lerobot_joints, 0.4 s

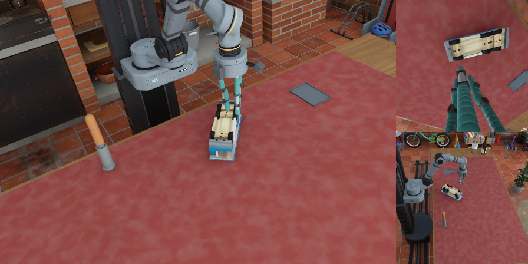R joints -21 14 23 88 -24 83 82, 577 99 201, 0 0 -100, -99 16 0, 30. Torso joints 676. Base. Camera 1429 -386 906, -72 29 -63, 46 88 -13
{"j1.pos": -20.8, "j2.pos": 14.2, "j3.pos": 22.7, "j4.pos": 87.8, "j5.pos": -23.6, "j6.pos": 82.7, "j7.pos": 82.0, "grip.pos": 23, "t1.pos": 676.0, "forward.pos": 0.0, "left.pos": 0.0, "turn_left.pos": 0.0}

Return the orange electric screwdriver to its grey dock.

{"done": true}
